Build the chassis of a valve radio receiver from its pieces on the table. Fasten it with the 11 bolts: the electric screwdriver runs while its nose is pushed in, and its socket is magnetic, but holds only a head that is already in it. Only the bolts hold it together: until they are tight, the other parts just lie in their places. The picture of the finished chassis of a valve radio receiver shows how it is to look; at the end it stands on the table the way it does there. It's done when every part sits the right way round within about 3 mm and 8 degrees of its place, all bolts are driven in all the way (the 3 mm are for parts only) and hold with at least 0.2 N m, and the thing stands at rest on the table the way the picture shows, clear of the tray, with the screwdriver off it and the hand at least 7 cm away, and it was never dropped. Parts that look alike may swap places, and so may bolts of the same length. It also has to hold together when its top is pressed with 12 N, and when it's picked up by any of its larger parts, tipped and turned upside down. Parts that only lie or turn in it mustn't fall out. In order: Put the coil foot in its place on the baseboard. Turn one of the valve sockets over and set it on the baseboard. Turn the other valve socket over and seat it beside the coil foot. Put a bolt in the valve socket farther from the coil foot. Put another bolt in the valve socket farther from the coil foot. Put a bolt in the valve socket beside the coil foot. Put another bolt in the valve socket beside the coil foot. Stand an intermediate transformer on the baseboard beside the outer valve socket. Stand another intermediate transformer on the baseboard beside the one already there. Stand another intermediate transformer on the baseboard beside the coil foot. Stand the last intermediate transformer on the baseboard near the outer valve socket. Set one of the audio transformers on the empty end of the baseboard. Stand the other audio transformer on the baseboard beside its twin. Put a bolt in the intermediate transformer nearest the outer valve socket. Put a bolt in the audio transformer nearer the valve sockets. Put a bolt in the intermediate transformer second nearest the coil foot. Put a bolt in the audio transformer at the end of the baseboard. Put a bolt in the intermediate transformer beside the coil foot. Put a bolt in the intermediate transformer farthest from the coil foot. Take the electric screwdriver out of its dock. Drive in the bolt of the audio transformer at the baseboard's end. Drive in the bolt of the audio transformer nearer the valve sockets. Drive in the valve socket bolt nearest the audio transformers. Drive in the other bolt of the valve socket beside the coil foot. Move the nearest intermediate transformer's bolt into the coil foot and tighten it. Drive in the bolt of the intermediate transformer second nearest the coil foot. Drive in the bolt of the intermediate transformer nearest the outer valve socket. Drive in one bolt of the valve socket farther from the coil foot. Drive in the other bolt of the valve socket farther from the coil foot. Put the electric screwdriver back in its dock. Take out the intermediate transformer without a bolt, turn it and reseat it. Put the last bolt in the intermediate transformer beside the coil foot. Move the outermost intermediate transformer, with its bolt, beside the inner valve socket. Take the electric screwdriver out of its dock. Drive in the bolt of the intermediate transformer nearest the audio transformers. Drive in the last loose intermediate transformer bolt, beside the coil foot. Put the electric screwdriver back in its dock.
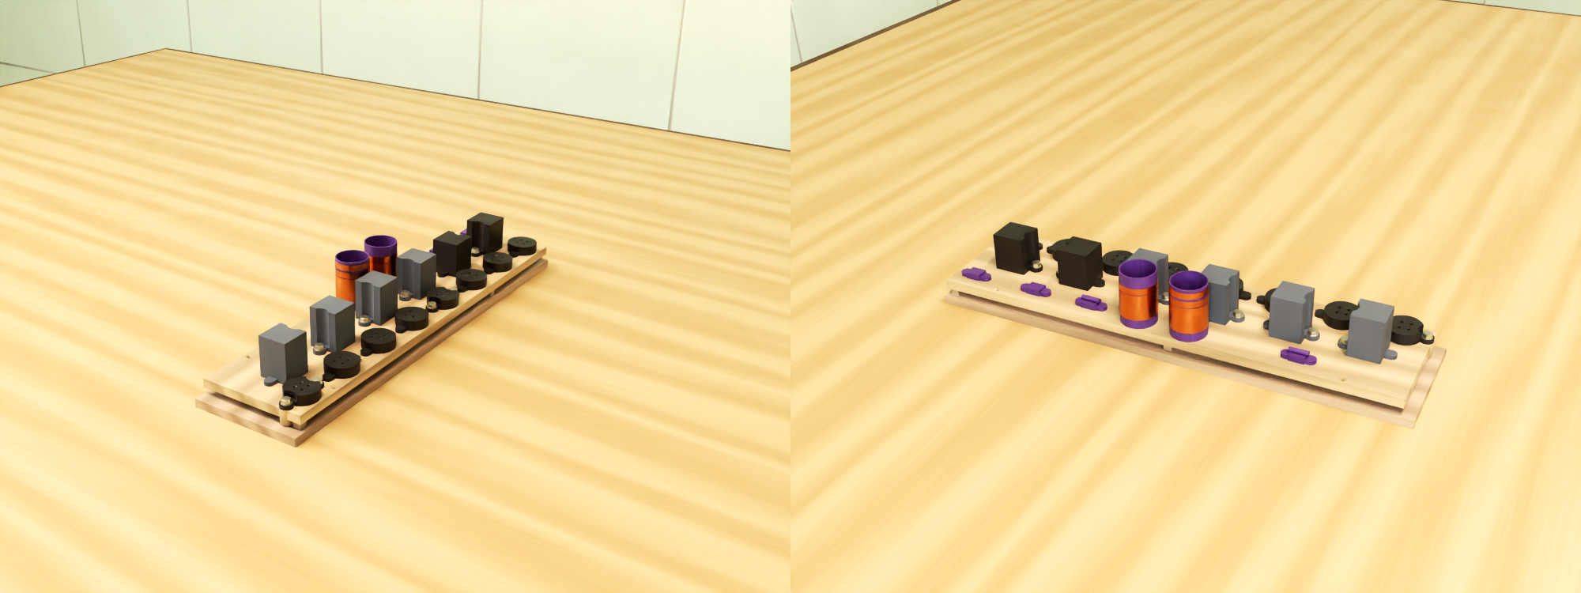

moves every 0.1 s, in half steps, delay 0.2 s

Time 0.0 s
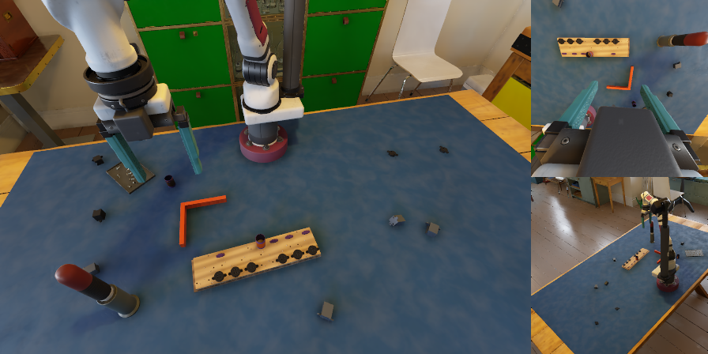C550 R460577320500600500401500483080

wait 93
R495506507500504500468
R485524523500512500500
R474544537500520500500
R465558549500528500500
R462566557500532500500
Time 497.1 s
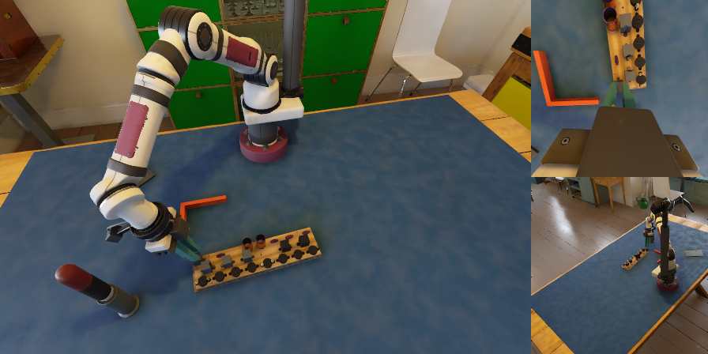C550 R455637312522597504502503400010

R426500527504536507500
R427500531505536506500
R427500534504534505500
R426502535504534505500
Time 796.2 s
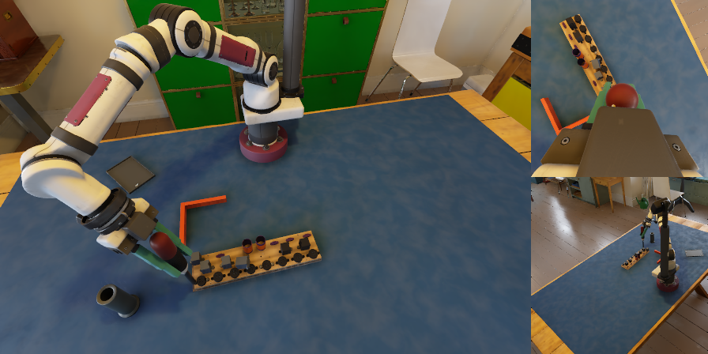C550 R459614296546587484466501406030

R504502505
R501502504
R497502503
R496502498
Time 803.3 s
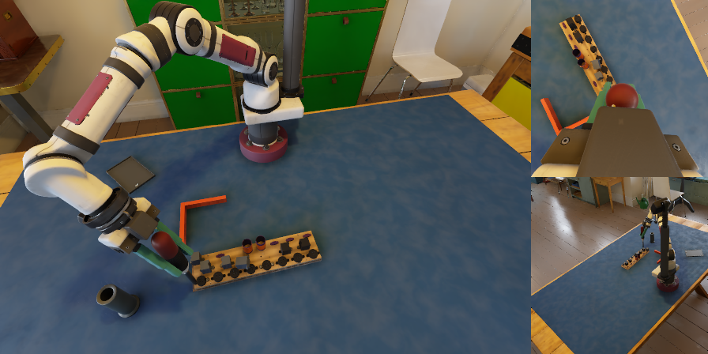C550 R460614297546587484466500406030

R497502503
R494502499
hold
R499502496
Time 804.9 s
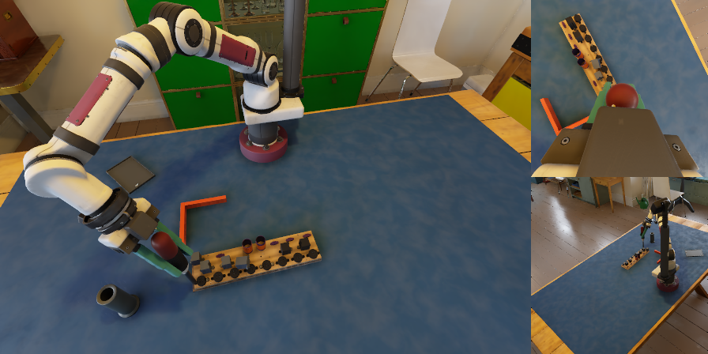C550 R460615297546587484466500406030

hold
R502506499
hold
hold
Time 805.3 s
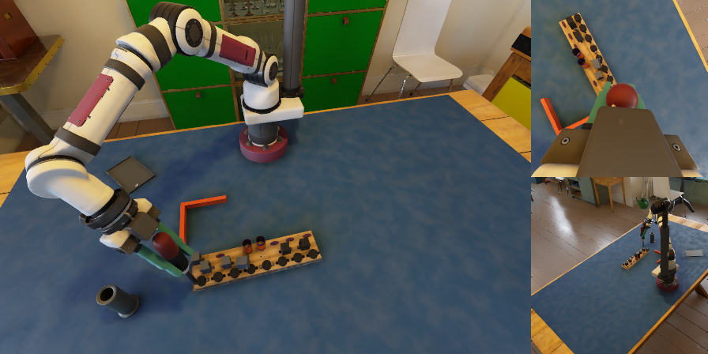C550 R460615297546587484466501406030

R499504498
hold
hold
hold
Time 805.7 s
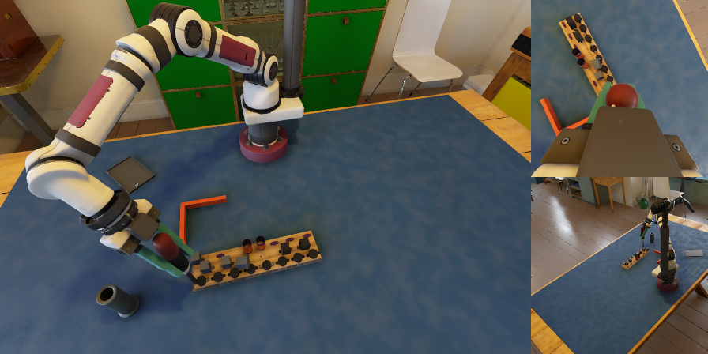C550 R460615297546587484466501406030

hold
hold
R500504500
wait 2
R500506500
hold
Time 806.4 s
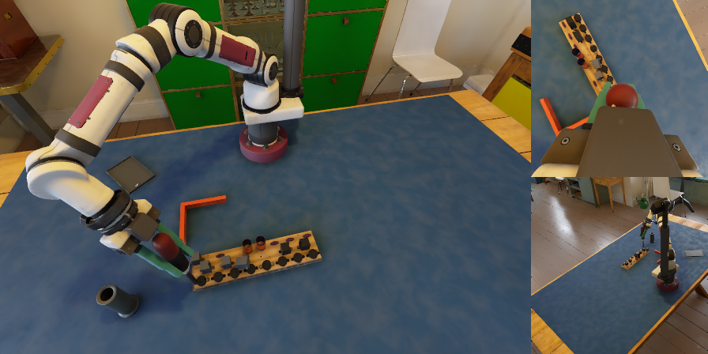C550 R460615297546587484466501406030

hold
R500506497
hold
R499506498
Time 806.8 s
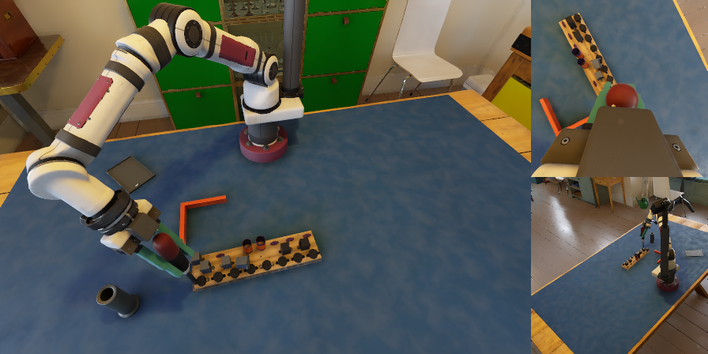C550 R460616297546587484466501406030

R500506500
hold
hold
R499506498
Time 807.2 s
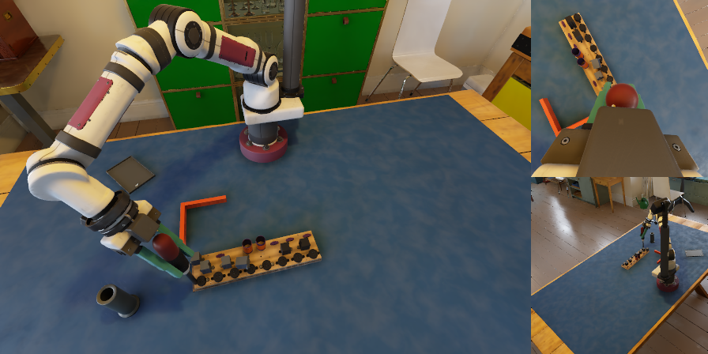C550 R460616297546587484466501406030

hold
hold
hold
R500506500
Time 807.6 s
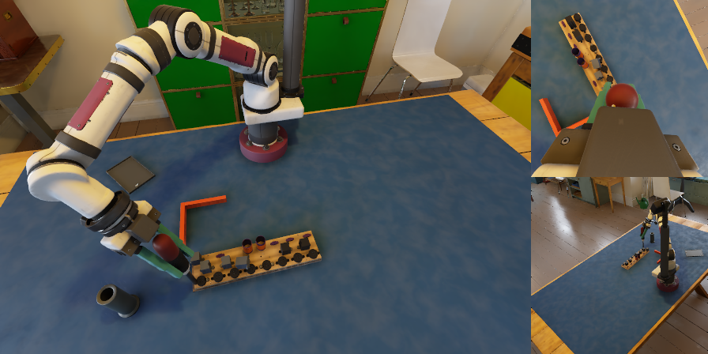C550 R460616297546587484466501406030

hold
R500506500
hold
hold
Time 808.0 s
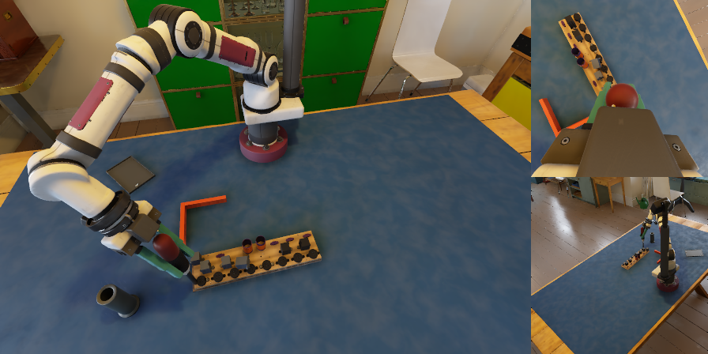C550 R460616297546587484466501406030

R500506500
hold
hold
R499508498
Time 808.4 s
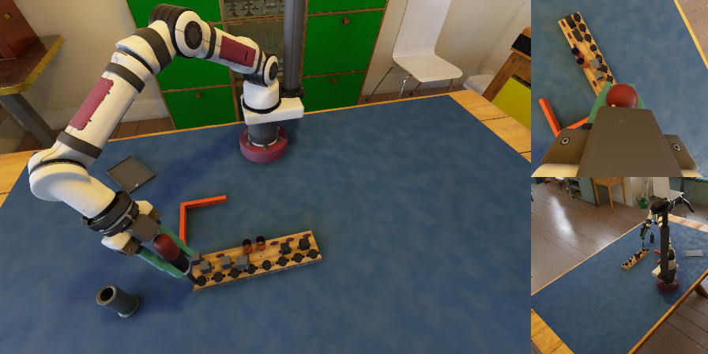C550 R460616297546587484466500406030

hold
R500506500
hold
R502506499
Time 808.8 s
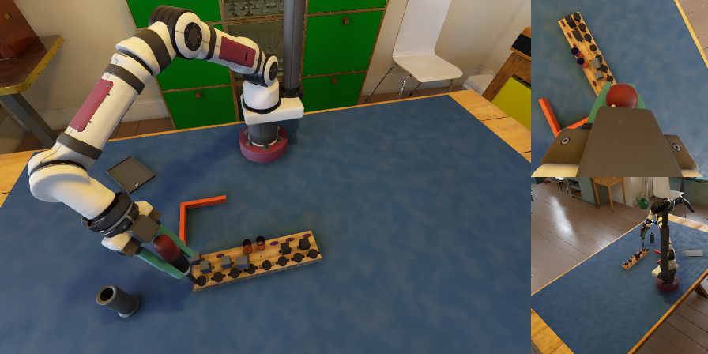C550 R460617297546587484466501406030

hold
R500506500
R500506500
R500508500
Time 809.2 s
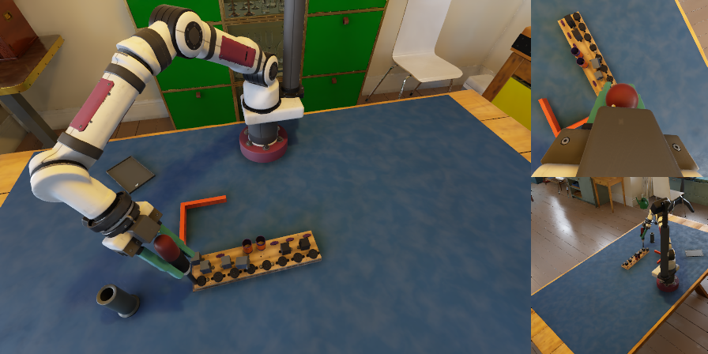C550 R460617297546587484466501406030

hold
hold
hold
R500502500
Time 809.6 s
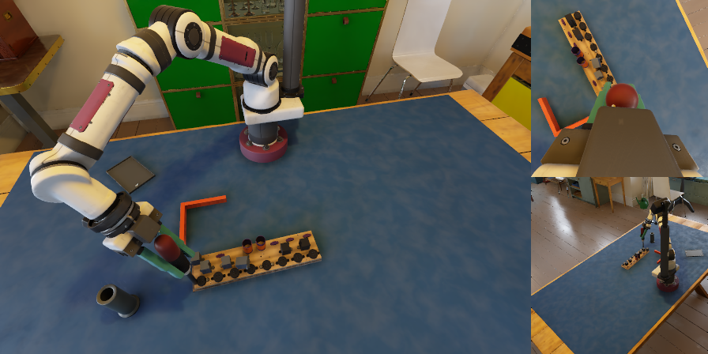C550 R460617297546587484467500406030

R500498500
hold
R500502500
hold
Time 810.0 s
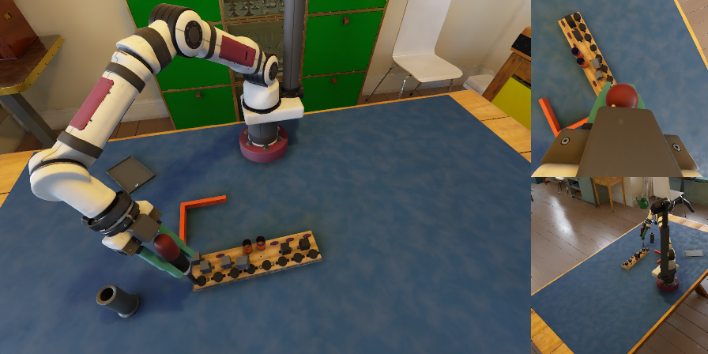C550 R460616297546587484466500406030

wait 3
R497504500499500498500
R496502501499500496500
R487500503497500490500
R478500508492500484500
R470502511488500476500
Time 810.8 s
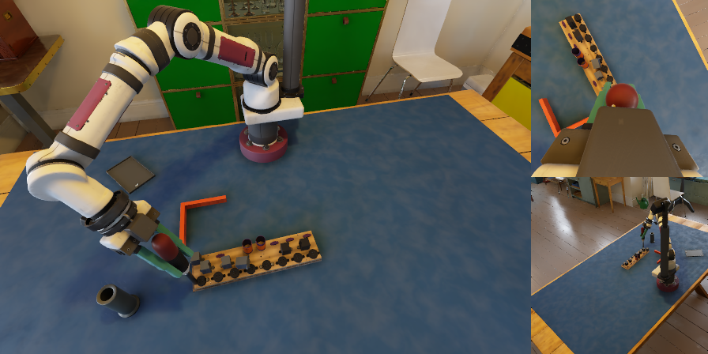C550 R459616297548586483466501406030

R468504511488500473500
R466506512488500473500
R466506512488500473500
R474506509491500479500
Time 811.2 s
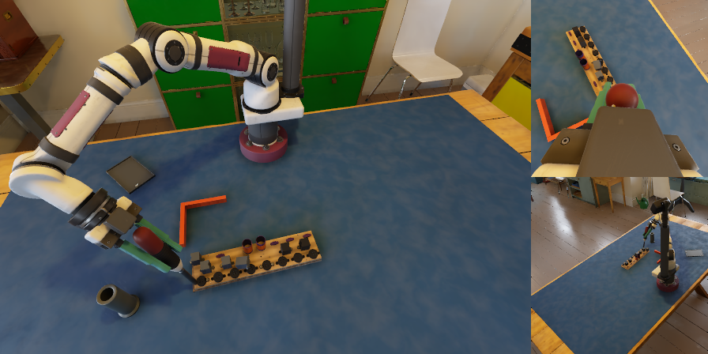C550 R453616300564573477466500406030

R482506507494502487500
R490502503498502494500
R496498501
R497494500
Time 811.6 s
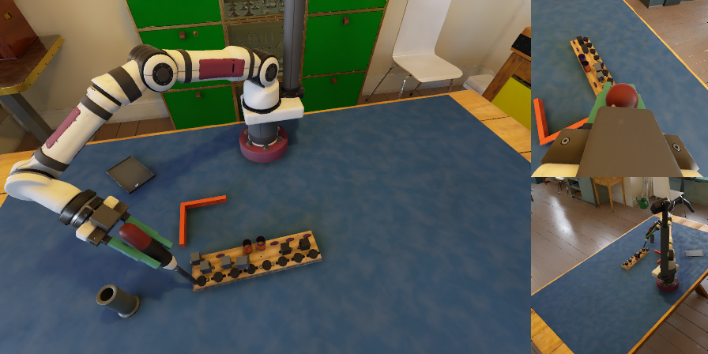C550 R448617302574561472466499406030

R497488500
R494470502
R487450503500502500500
R478438495503512503500
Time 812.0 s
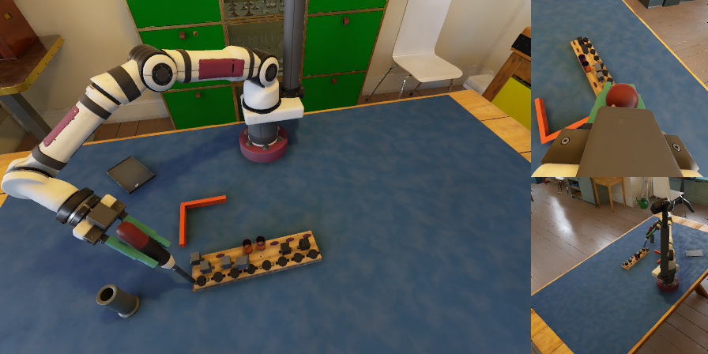C550 R448615302574562472466499406030

R470438483508522506500
R465448477510530510500
R464458472512532511500
R464464472510532510500
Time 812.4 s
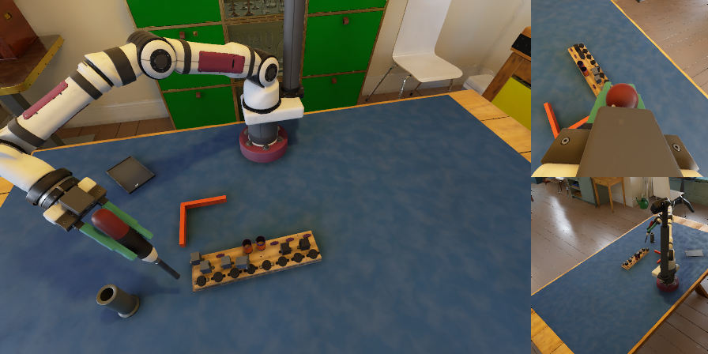C550 R442603300568566467455502411030

R466468474509534511500
R466472474510534512500
R464476472512534511500
R464478472510534510500
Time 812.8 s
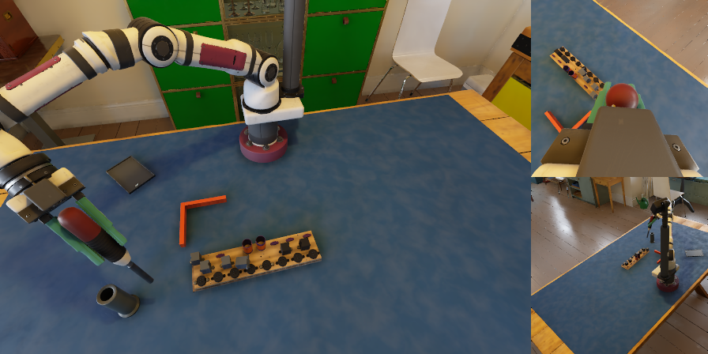C550 R434595293551575457432504426030

R466482474509532511500
R467484473510532512500
R468486474512534511500
R468496474512534511500
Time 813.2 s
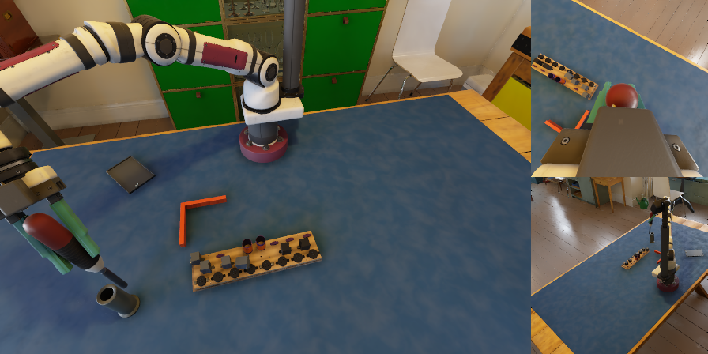C550 R427591288534582454416504445030

R468508477510532512500
R478538482506522508500
R490570490503510503500
R497584497
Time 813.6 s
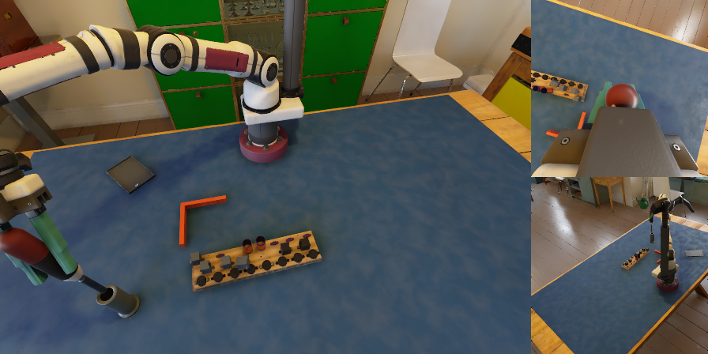C550 R421594283518587455406501465030

R501584502
R500574503
R500560503
R500536503
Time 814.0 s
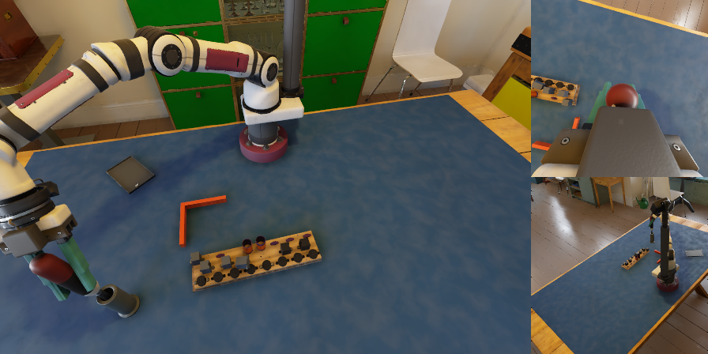C550 R420610282517587454406501466030

hold
hold
hold
hold
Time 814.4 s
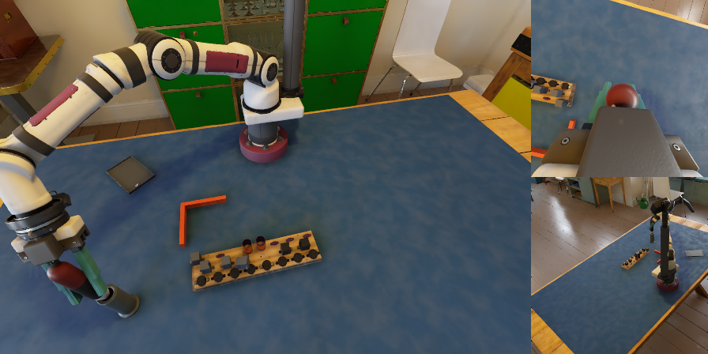C550 R420616283517587455406500466030

R500500500
hold
hold
R500498500
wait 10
R501500502
R503504500
R503506500
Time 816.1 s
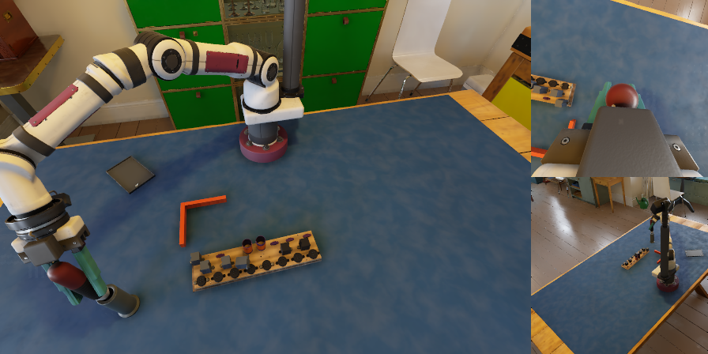C550 R420616282517587455406500466030

R501508502
R500508500
R500508500
R500508500
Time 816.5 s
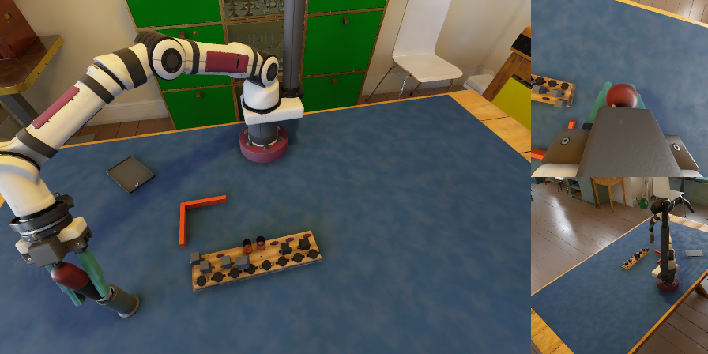C550 R421618283517587455406500466030

R500508500
hold
hold
hold
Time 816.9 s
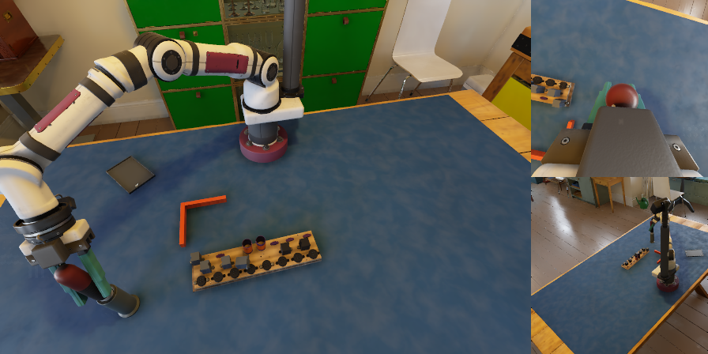C550 R420620283516588455406500466030

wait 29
R502502499499500498526
hold
hold
hold
R498498504
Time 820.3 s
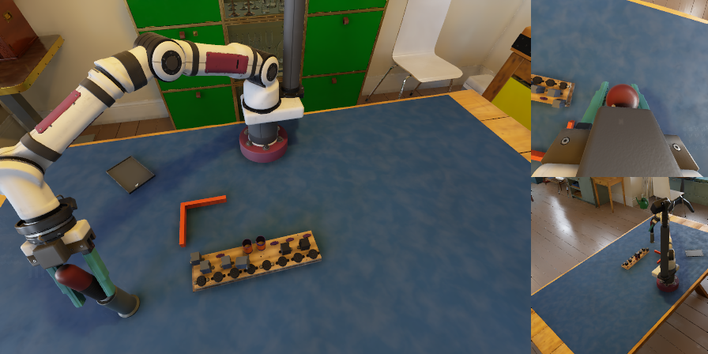C550 R421620283517588455406501466047

R491492523
R484486547
R491482567500496500500
R507486577500490503500
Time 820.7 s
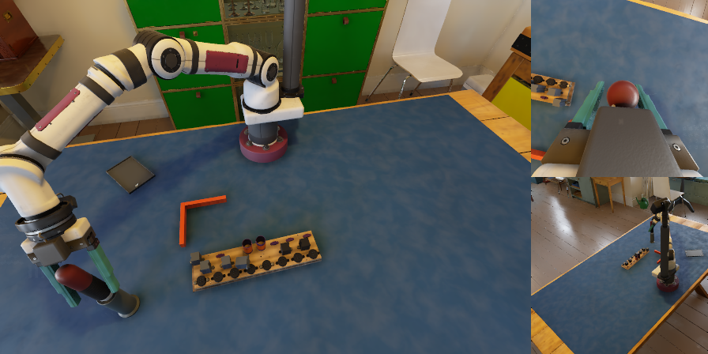C550 R420619285517587454406500466056

R541494578501480504500
R571504574501470504472
R585512565499466506500
R587514558499464506500
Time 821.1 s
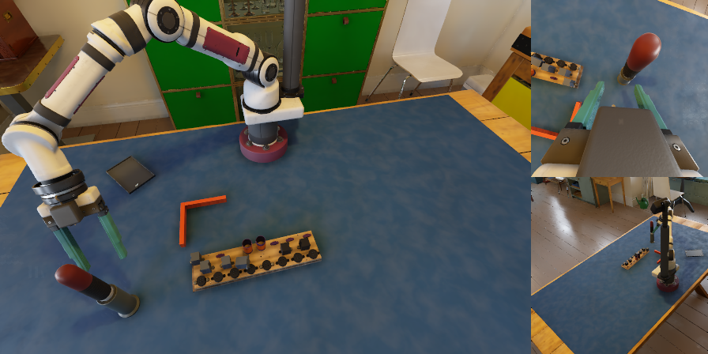C550 R424617302519587455410497457056

R583514551499462506500
R581512545499462506500
R577514537501462504500
R574516527501462504500
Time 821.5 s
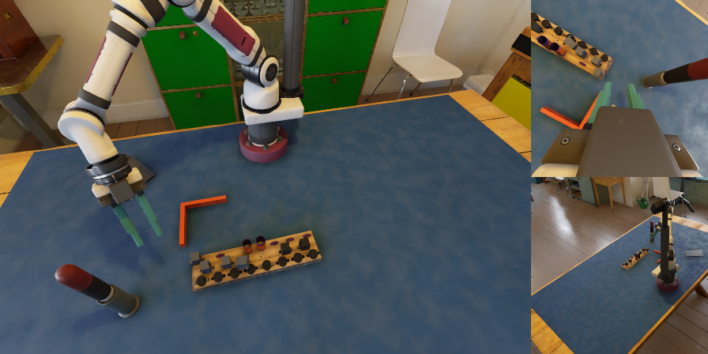C550 R442619314525588459424491435028

R570516515499462506500
R566516508499462506500
R565518501499464506500
R565520493497464505500
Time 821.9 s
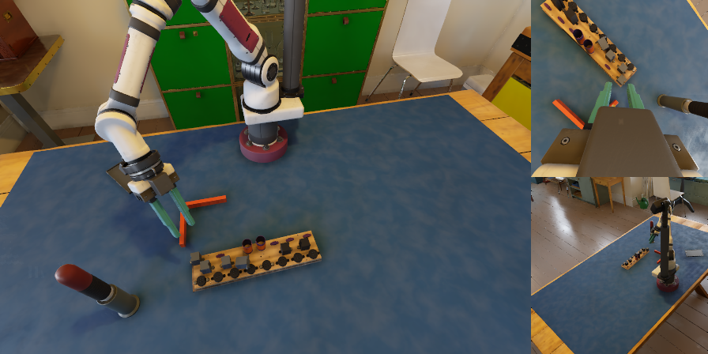C550 R455622318530589465442488420028

R563522485497464505500
R561526476497464505500
R560534466497466505500
R556538461497468505500
